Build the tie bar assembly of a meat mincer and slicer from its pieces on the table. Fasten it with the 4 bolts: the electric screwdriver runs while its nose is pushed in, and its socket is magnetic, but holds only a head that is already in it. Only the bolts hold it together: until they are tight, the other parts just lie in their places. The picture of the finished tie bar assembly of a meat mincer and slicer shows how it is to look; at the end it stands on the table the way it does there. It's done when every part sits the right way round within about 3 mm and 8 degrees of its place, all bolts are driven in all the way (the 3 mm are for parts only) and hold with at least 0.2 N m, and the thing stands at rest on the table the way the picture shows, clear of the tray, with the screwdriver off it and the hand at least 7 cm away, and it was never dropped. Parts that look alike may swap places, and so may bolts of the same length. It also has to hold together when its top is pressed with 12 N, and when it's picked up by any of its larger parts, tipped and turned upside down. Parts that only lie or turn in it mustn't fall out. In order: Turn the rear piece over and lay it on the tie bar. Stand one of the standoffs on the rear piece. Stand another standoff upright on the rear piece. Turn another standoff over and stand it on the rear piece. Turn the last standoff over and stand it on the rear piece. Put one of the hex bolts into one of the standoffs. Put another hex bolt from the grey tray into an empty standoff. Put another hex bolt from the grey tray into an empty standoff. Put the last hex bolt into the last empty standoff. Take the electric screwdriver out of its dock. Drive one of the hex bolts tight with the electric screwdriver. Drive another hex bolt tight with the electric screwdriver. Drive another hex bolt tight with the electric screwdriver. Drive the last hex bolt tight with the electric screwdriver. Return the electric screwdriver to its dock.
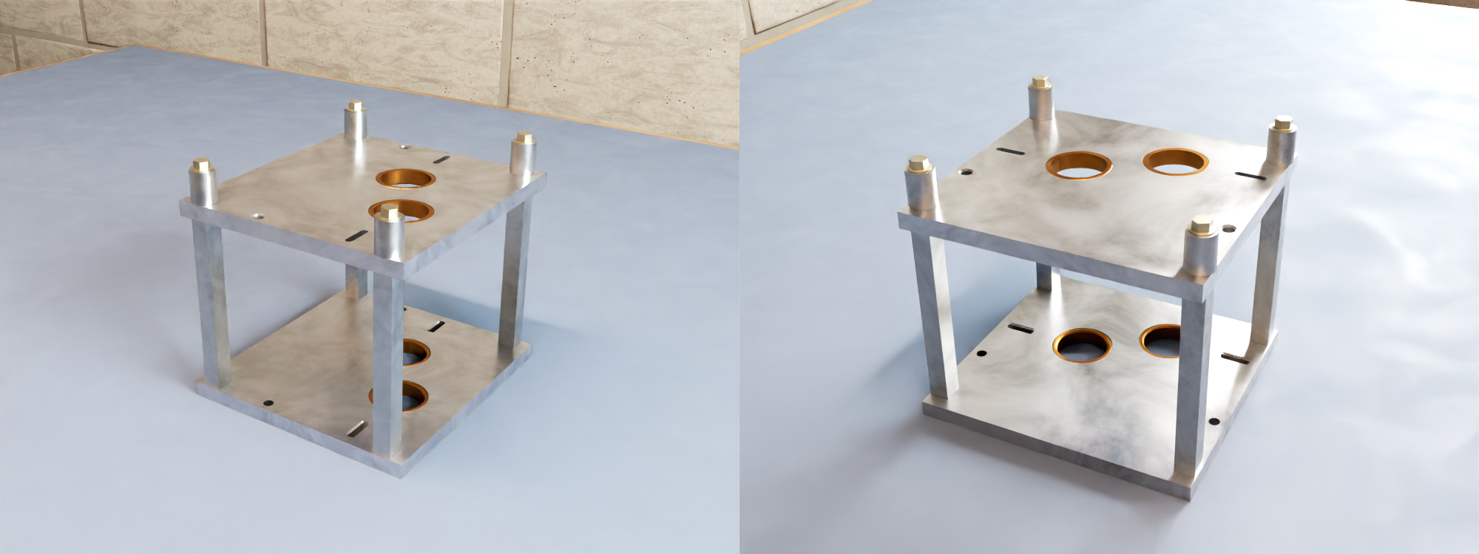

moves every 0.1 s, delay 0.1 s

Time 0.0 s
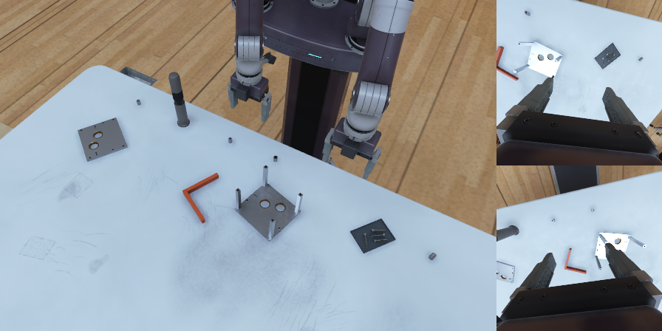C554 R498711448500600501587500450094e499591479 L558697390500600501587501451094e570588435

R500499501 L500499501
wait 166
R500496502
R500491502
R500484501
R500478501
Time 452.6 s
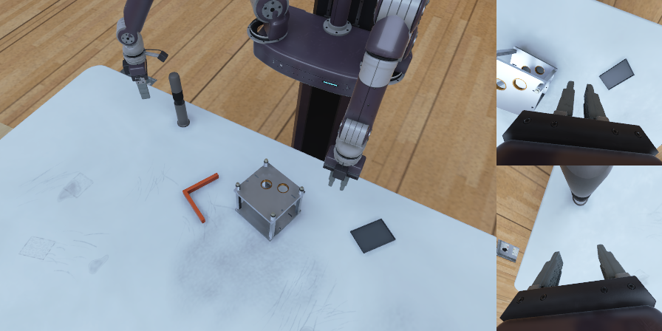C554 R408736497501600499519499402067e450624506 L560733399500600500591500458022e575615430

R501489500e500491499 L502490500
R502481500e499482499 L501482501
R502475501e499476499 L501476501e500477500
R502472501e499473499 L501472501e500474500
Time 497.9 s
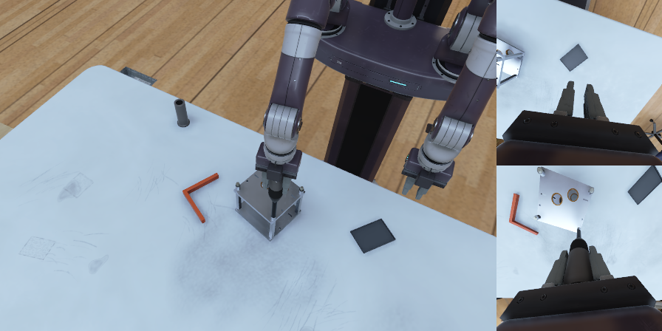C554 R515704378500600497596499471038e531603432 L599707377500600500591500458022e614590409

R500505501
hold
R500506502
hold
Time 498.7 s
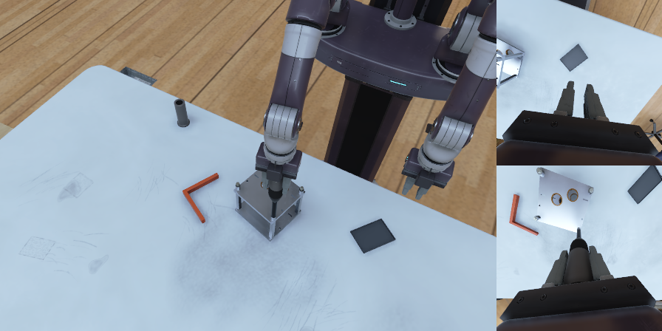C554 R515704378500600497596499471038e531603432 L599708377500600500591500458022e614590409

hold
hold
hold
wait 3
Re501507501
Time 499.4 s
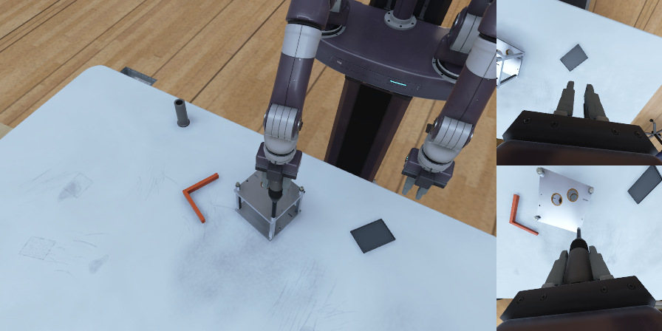C554 R515704378500600497596499471038e531603432 L599708377500600500591500458022e614590409

Le500500500
hold
hold
hold
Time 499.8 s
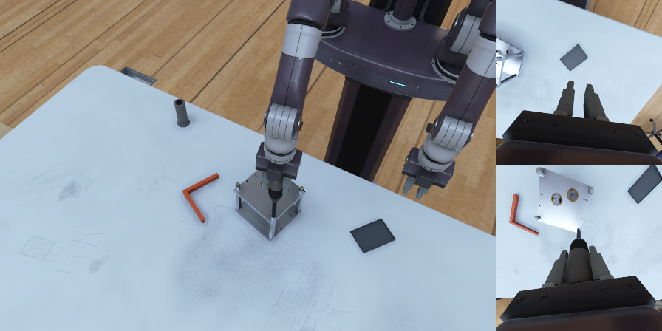C554 R515704378500600497596499471038e531603432 L599707377500600500591500458022e614590409

hold
hold
hold
hold
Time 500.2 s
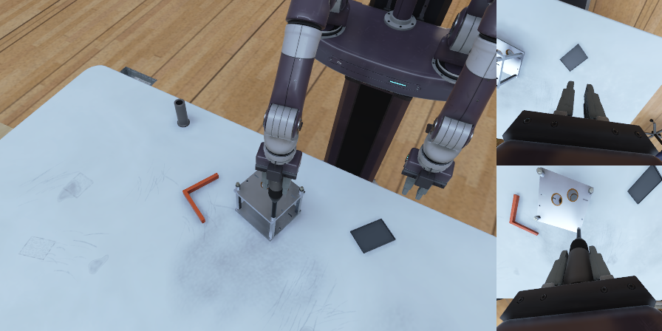C554 R515704378500600498596499471038e531603432 L599707377500600500591500458022e614590409

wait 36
R500504502
R500501502
R500496502
R501491503
R504486505
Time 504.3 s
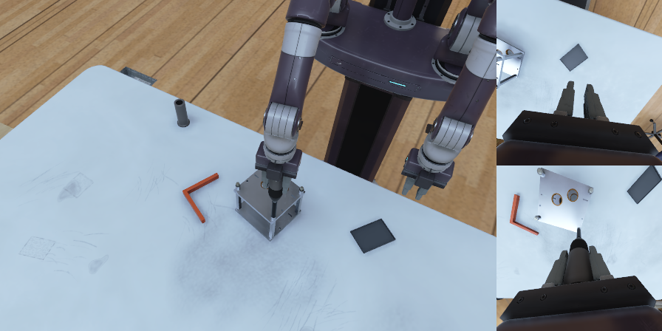C554 R515703378500600497596499471038e531603433 L599708377500600500591500458022e614590409

R507478508501499500500
R515478515500497500500
R522481521500496500500
R528488527500495500500
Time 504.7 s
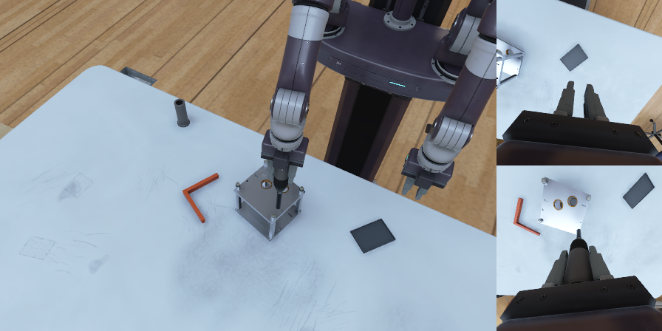C554 R519696382499600497596500473038e534596437 L599707377500600500591500458022e614590409

R531495530501494499500
R531500530501494499500
R527502526501495500500
R519502519500496500500
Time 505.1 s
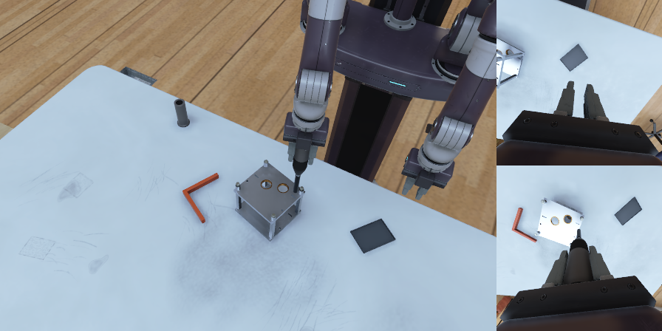C554 R533695395500600497598500482038e542587445 L599707377500600500591500458022e614590409

R512502513
R506501507501499499500
hold
hold
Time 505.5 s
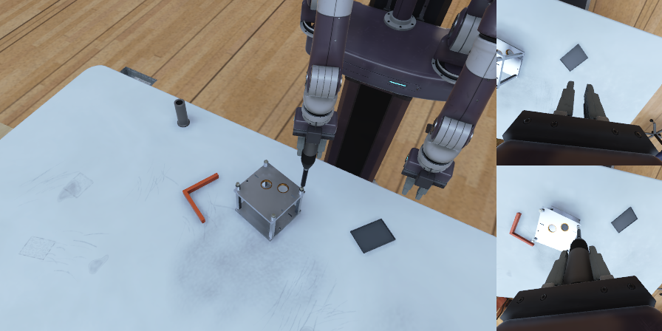C554 R536696399500600498599499484038e543586446 L599707377500600500591500458022e614590409

hold
R500498502
hold
hold
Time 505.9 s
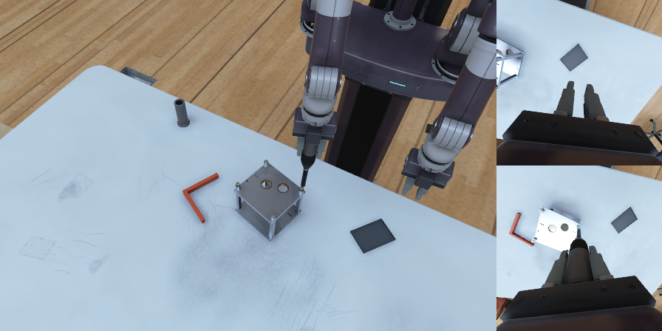C554 R536696399500600498599499484038e543586446 L599708377500600500591500458022e614590409

hold
R500498501499500500500
hold
hold
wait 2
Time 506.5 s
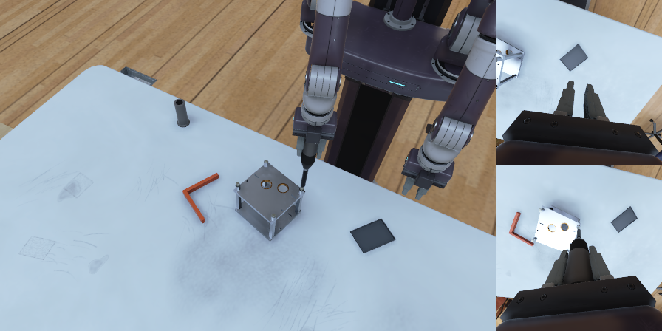C554 R536696399500600497599499484038e543586447 L599708377500600500591500458022e614590409

hold
R500499501
R500502502
R500504503
R500505503
R500505503
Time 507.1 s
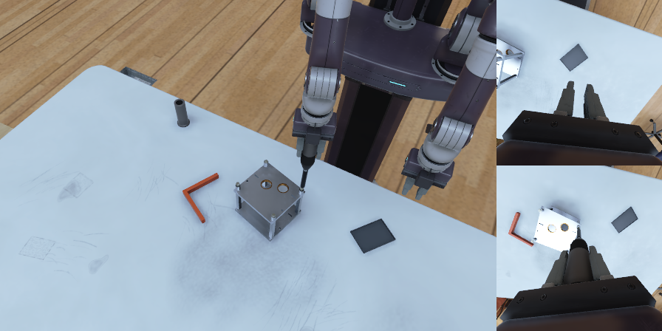C554 R536698399500600497599499484038e543587446 L599708377500600500591500458022e614590409

R500505502
R500505502
R500505502
R500505502
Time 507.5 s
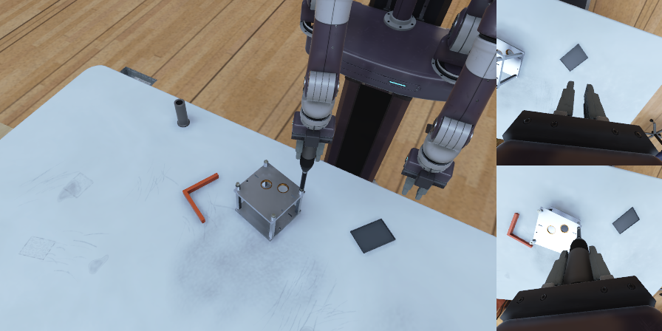C554 R536700399500600497599499484038e543588445 L599708377500600500591500458022e614590409

R500505501
hold
R501503501500500500500
R501504501
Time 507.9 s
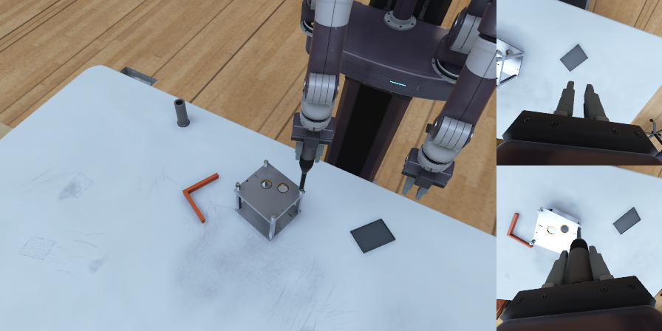C554 R536701399501600498599499484038e542589444 L599708377500600500591500458022e614590409

hold
hold
hold
hold
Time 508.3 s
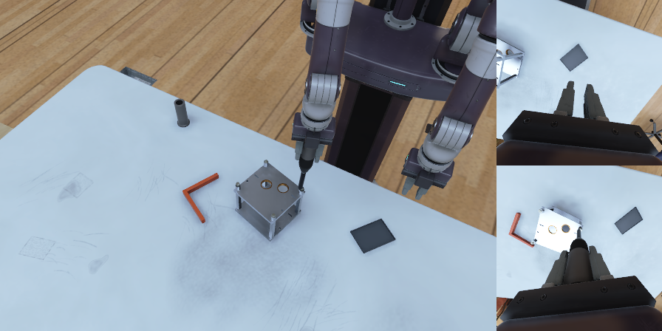C554 R536701400500600498599500484038e542589444 L599708377500600500591500458022e614590409

hold
hold
hold
R502505502
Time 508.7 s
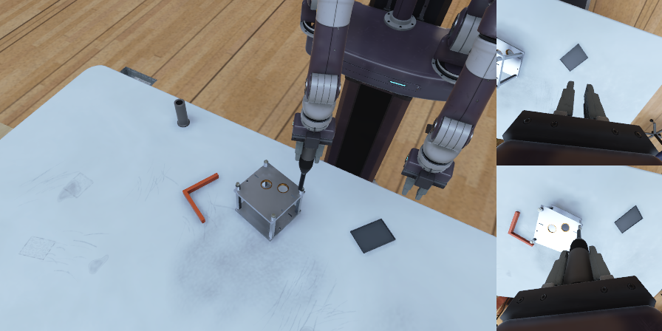C554 R535701399498600497599501484038e543589444 L599708377500600500591500458022e614590409

R502504500
hold
hold
R500505505
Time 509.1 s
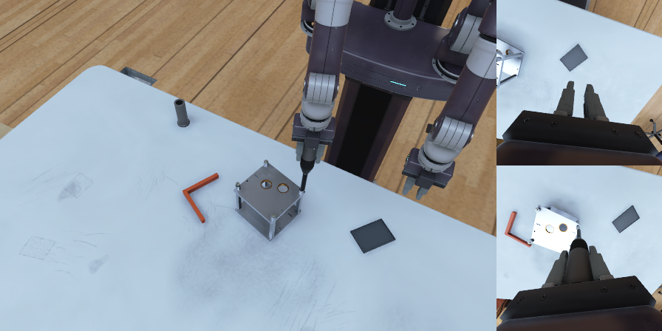C554 R536701399499600496599500484038e543589444 L599708377500600500591500458022e614590409

hold
R502504501
hold
hold
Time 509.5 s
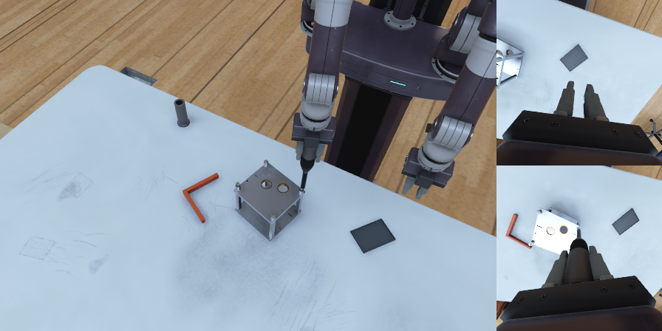C554 R536701399501600497599498484038e542589444 L599707377500600500591500458022e614590409

R500506505
R502505504
R503504501
hold
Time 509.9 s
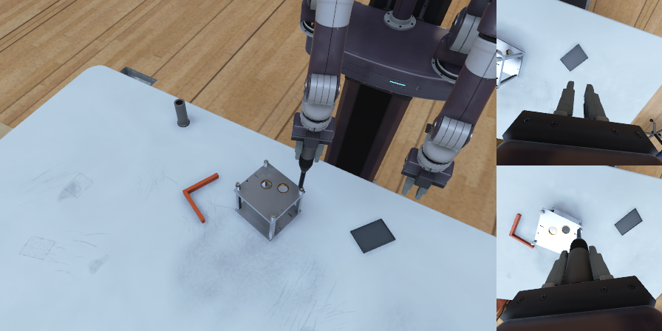C554 R536701400501600498599499484038e542589444 L599707377500600500591500458022e614590409

hold
R500505505
hold
hold
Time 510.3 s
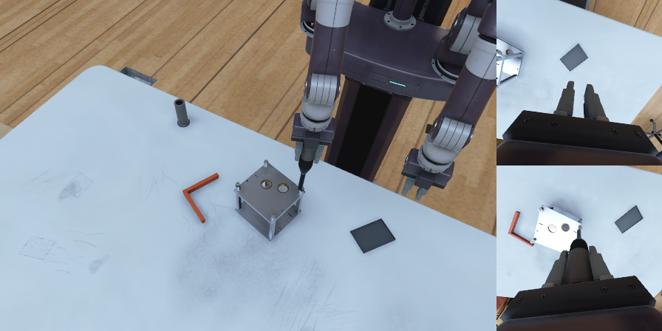C554 R535701400498600498599501484038e543589444 L599708377500600500591500458022e614590409

hold
R498504501
hold
R501505505
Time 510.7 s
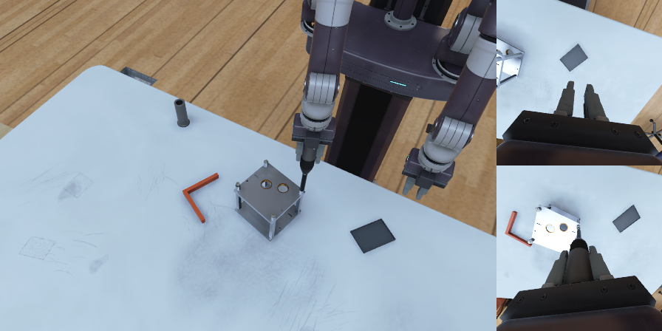C554 R536701399499600495599500484038e543589444 L599708377500600500591500458022e614590409

R503505503
hold
R499504500
hold
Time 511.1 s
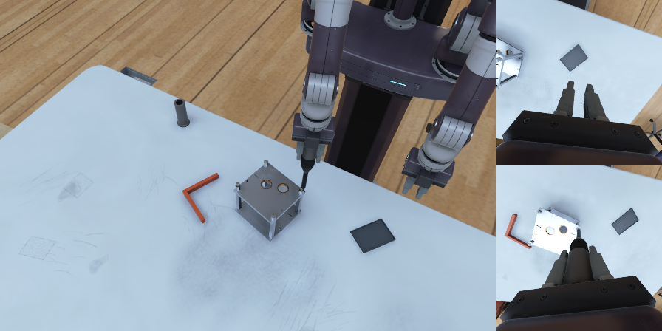C554 R537701399502600496599498484038e542589444 L599707377500600500591500458022e614590409

R499505505
hold
hold
hold
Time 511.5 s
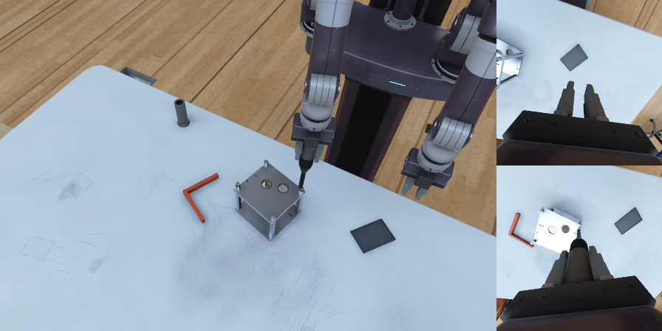C554 R536701400501600498599499484038e542589444 L599707377500600500591500458022e614590409

hold
hold
hold
hold
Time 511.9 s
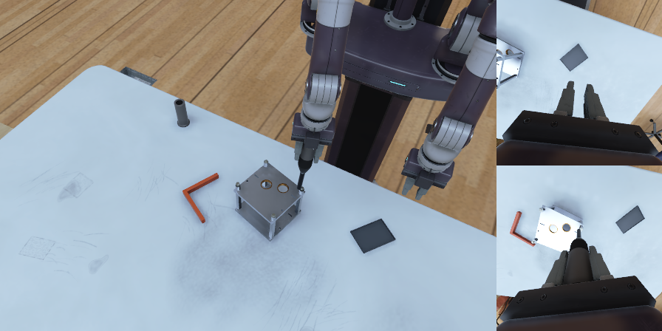C554 R535701400498600498599502484038e543589444 L599708377500600500591500458022e614590409

hold
hold
hold
hold
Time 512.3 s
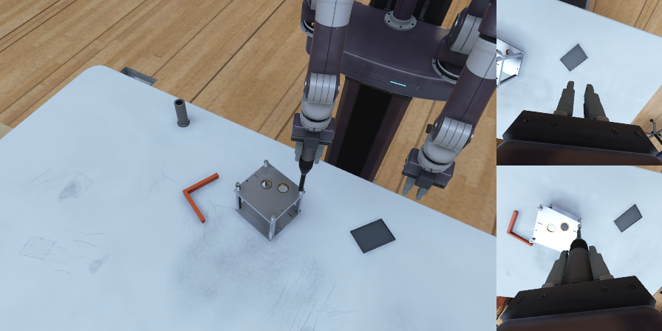C554 R535701399498600496599501484038e543589444 L599708377500600500591500458022e614590409

hold
hold
R499504502
R500502504
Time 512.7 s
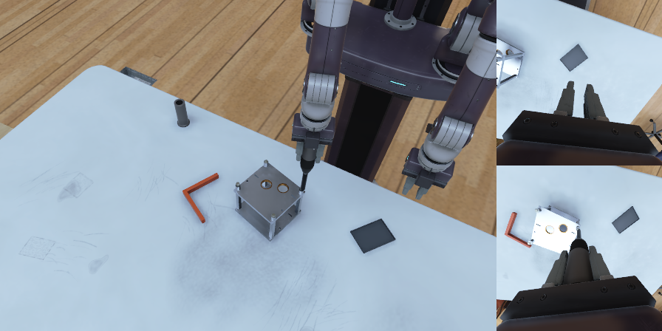C554 R536701399499600496599500484038e543589444 L599708377500600500591500458022e614590409

R502499503
R503494500
R501491500
R499487501
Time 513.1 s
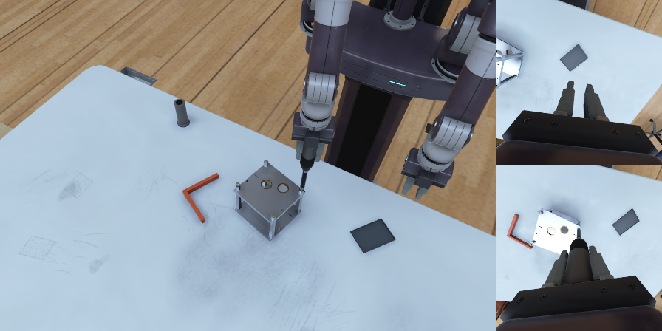C554 R536700399501600498599499484038e542589444 L599708377500600500591500458022e614590409

R499485502
R500488502
R501493501
R501496501
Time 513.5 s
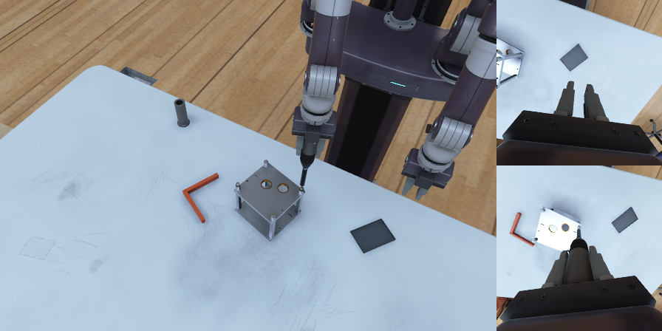C554 R536696399500600497599499484038e543586447 L599707377500600500591500458022e614590409

hold
hold
hold
hold
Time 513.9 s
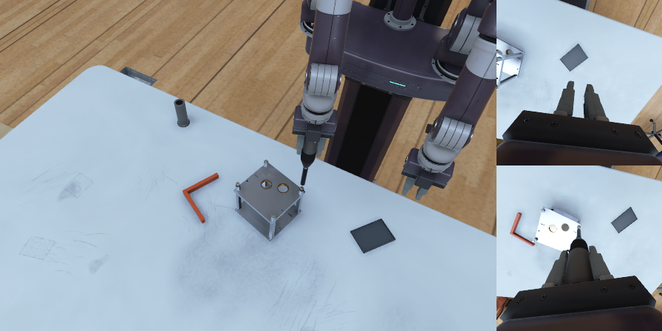C554 R536695399500600497599499484038e543586447 L599707377500600500591500458022e614590409

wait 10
R500499501
R500502502
R500504502
R500505502
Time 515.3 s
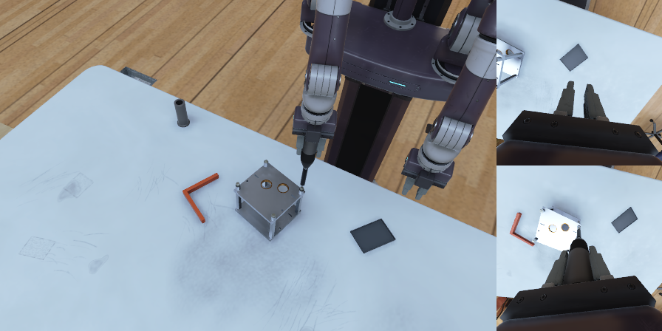C554 R536696399500600497599499484038e543586447 L599708377500600500591500458022e614590409

R501505502
R501505502
R500505502
R500505501
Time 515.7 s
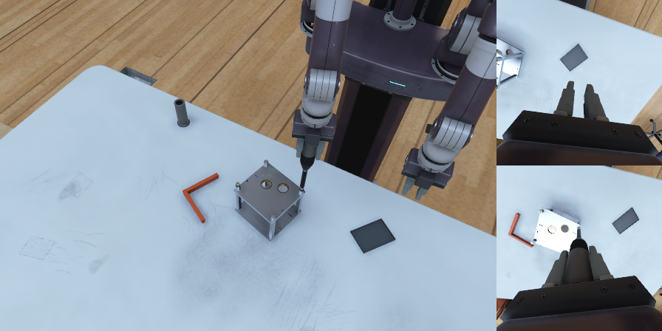C554 R536699400500600497599499484038e543588446 L599708377500600500591500458022e614590409

R500505501
R500505501
R500505502
R500504501
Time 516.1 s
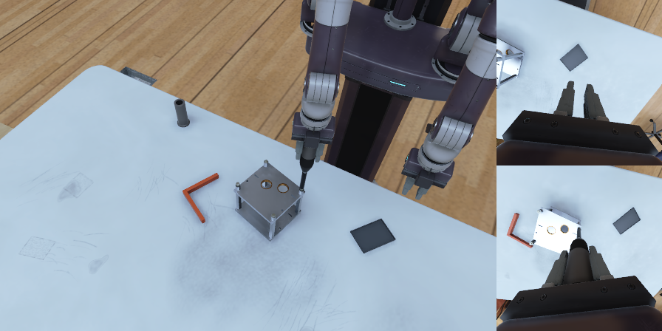C554 R536701400500600497599499484038e542589444 L599707377500600500591500458022e614590409

hold
R500504503
hold
R502504501
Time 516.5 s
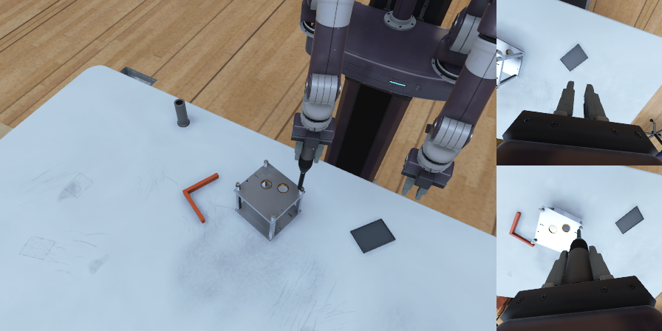C554 R535701400498600498599502484038e543589444 L599708377500600500591500458022e614590409

hold
hold
R500505506
R502505504
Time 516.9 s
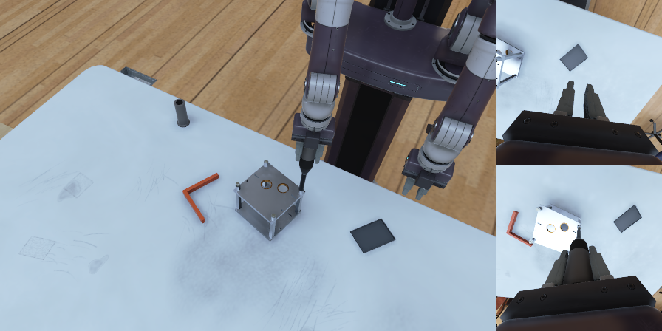C554 R536701399498600496599501484038e543589444 L599708377500600500591500458022e614590409

hold
hold
R498504501
hold
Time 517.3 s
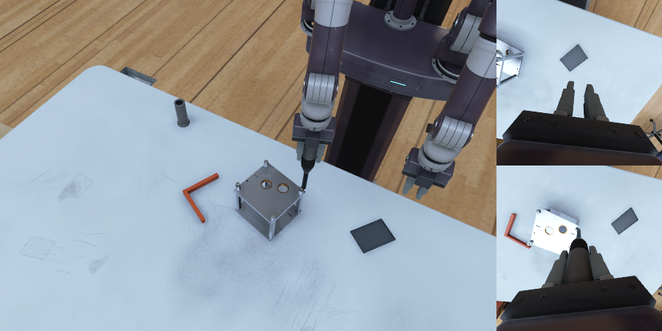C554 R537701399502600496599498484038e542589444 L599708377500600500591500458022e614590409

hold
R502505505
hold
hold
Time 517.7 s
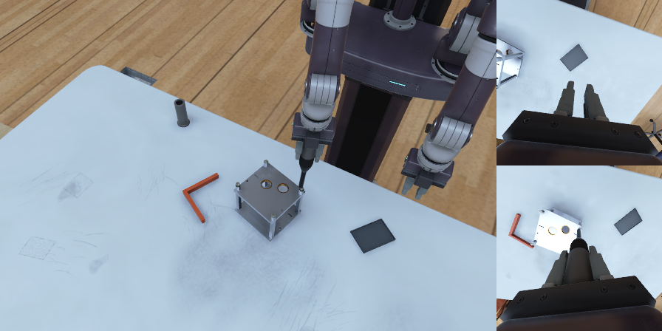C554 R536701400500600498599499484038e543589444 L599707377500600500591500458022e614590409

R497504502
hold
R500505505
R502505504
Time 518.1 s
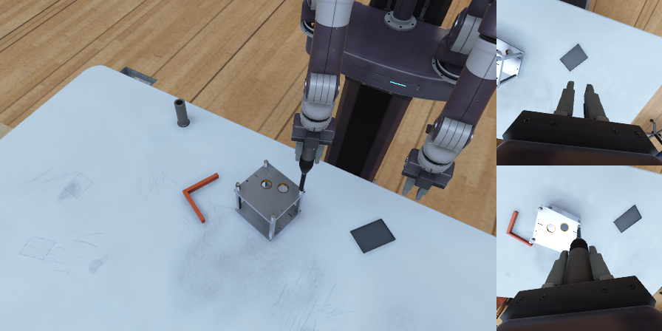C554 R535701399499600496599500484038e543589444 L599708377500600500591500458022e614590409

hold
R499504502
hold
R501505506
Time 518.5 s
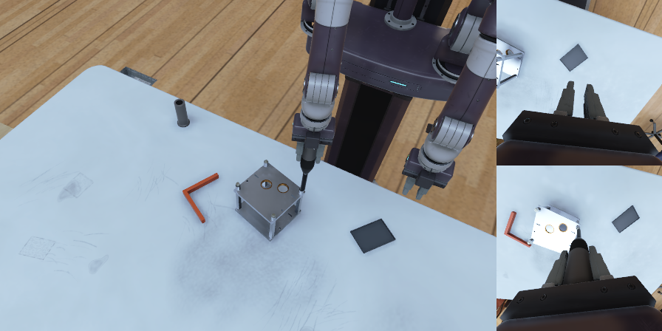C554 R536701399499600495599501484038e543589444 L599708377500600500591500458022e614590409

hold
hold
hold
hold
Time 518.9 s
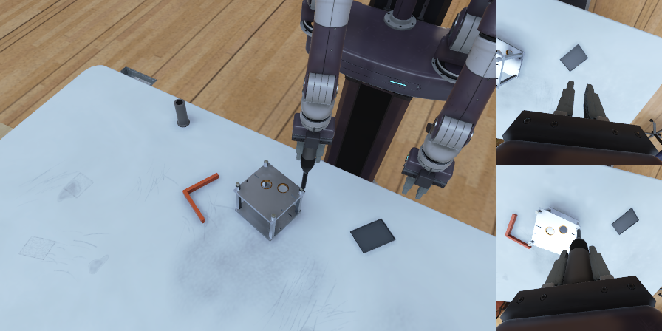C554 R536701399501600496599498484038e542589444 L599707377500600500591500458022e614590409

hold
hold
hold
hold
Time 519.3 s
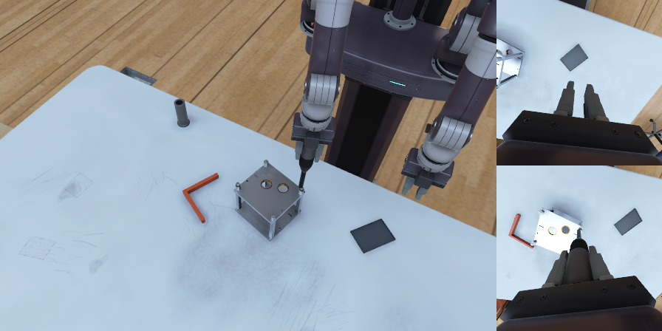C554 R536701400500600498599500484038e543589444 L599707377500600500591500458022e614590409

hold
hold
hold
hold
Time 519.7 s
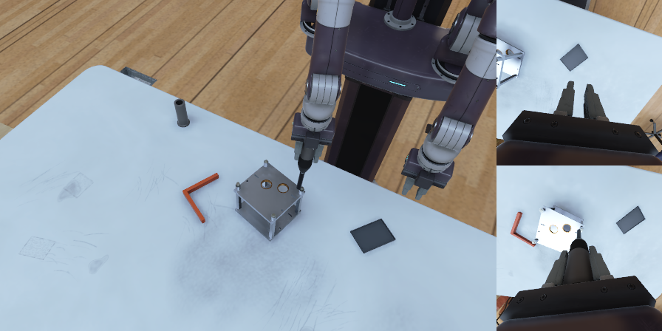C554 R535701400498600498599502484038e543589444 L599708377500600500591500458022e614590409

hold
hold
hold
hold
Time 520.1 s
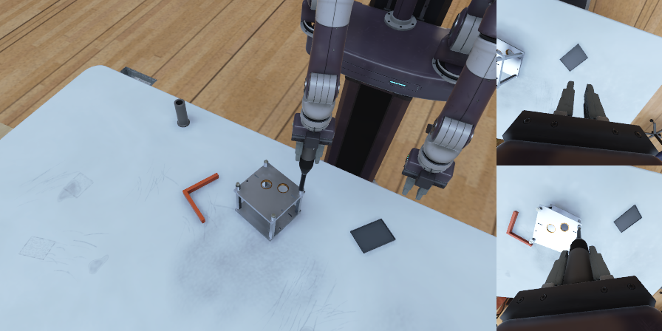C554 R535701399498600496599501484038e543589444 L599708377500600500591500458022e614590409

hold
hold
hold
hold
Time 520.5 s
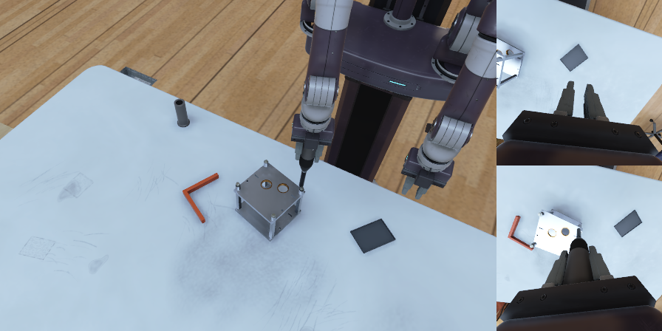C554 R536703401500600500599500484038e542590443 L599707377500600500591500458022e614590409

hold
hold
hold
R501501498
R501502498
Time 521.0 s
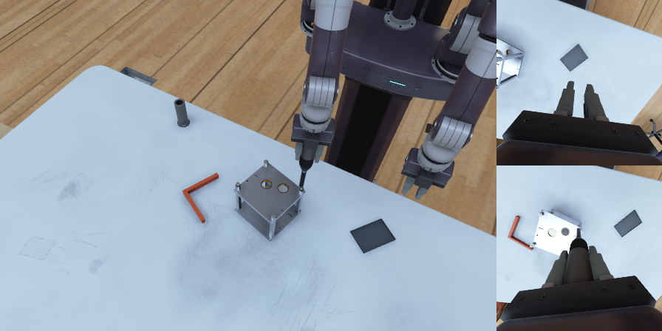C554 R536703400500600500599500484038e542590443 L599707377500600500591500458022e614590409

R500503498
R500503498
hold
R500502498
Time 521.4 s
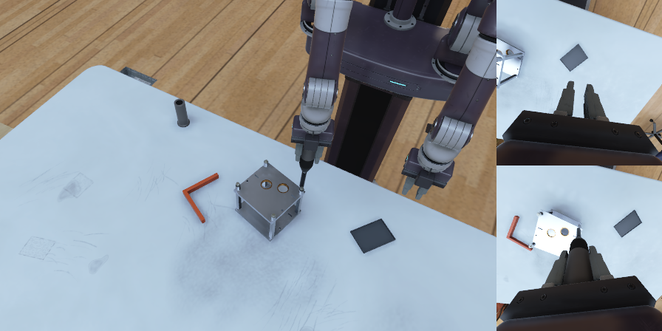C554 R536704400501600500599499484038e542591442 L599707377500600500591500458022e614590409

R499503499
R499503499
R498503499
hold
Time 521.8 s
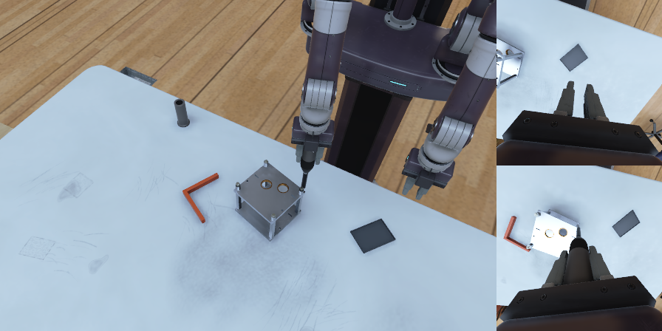C554 R537705400502600500599498484038e542591442 L599708377500600500591500458022e614590409

R498502499
R498503499
R498503499
R498502499
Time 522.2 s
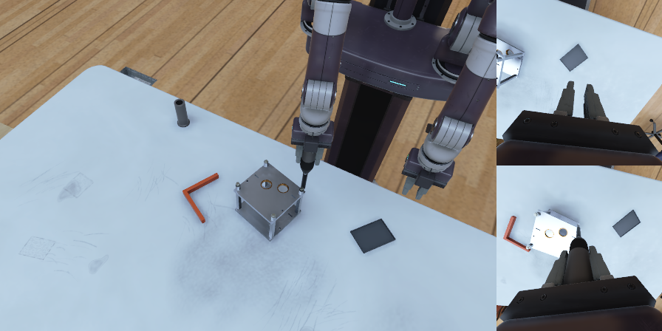C554 R536706400501600499599498484038e542592442 L599708377500600500591500458022e614590409

R499500499
R500502499
R500504499
R500504498
